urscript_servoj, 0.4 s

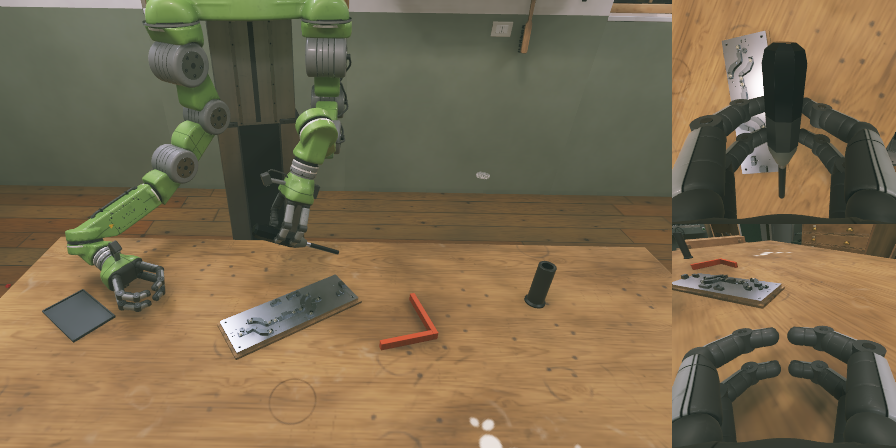R joints 48 -22 62 38 109 -107 23, 502 -301 41, 70 67 -26, 69 -72 -1, 7, tips 18 -12 130, 18 11 131, -18 12 130, -18 -11 131. L joints -15 -27 87 61 64 -128 76, 489 4 162, 20 -37 -91, -97 -17 -15, 26, tips 18 20 146, 18 -22 146, -18 -22 146, -18 21 145. Torso joints 641. Base. Camera 1292 -64 717, -81 20 -55, 23 97 1
servoj([0.8314, -0.3790, 1.0828, 0.6592, 1.8998, -1.8722, 0.3970]) # right
rq_move(241) # right
set_thumb([0.018, -0.012, 0.130]) # right
set_index([0.018, 0.011, 0.131]) # right
set_middle([-0.018, 0.012, 0.130]) # right
set_ring([-0.018, -0.011, 0.131]) # right
servoj([-0.2705, -0.4643, 1.5165, 1.0593, 1.1148, -2.2352, 1.3289]) # left
rq_move(202) # left
set_thumb([0.018, 0.020, 0.146]) # left
set_index([0.018, -0.022, 0.146]) # left
set_middle([-0.018, -0.022, 0.146]) # left
set_ring([-0.018, 0.021, 0.145]) # left
set_torso([0.641])
set_base([0.000, 0.000, 0.0000])

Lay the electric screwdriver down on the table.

servoj([0.8321, -0.3780, 1.0811, 0.6580, 1.9014, -1.8740, 0.3958]) # right
rq_move(242) # right
set_middle([-0.018, 0.011, 0.130]) # right
servoj([-0.5072, -0.3954, 1.5458, 0.8787, 0.9690, -2.3861, 1.5018]) # left
rq_move(231) # left
set_thumb([0.018, -0.009, 0.132]) # left
set_index([0.019, 0.021, 0.122]) # left
set_middle([-0.017, 0.020, 0.121]) # left
set_ring([-0.017, -0.021, 0.121]) # left
